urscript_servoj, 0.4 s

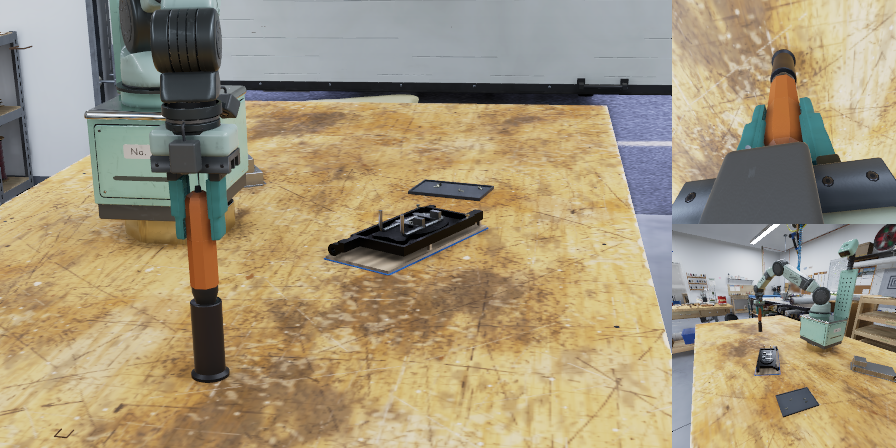R joints 55 54 -21 73 21 57 10, 239 -579 193, 1 0 -100, -100 0 -1, 32. Camera 637 -1728 570, -19 94 -30, 98 19 -2
servoj([0.9625, 0.9443, -0.3650, 1.2741, 0.3663, 0.9899, 0.1770])
rq_move(167)

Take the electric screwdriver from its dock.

servoj([0.9538, 0.8975, -0.3796, 1.2532, 0.3476, 1.0588, 0.1933])
rq_move(255)
